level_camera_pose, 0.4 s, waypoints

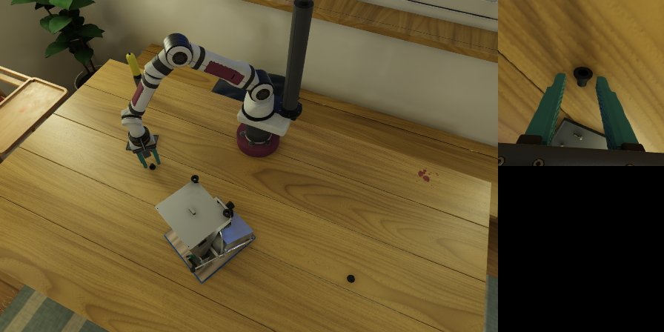R -371 1029 705, 1 100 -2, -94 1 -35, 38. Camera 1054, 0 83 56, 100 1 0
R407757426501600498406501465038

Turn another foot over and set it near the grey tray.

R408758424486591540406501465038
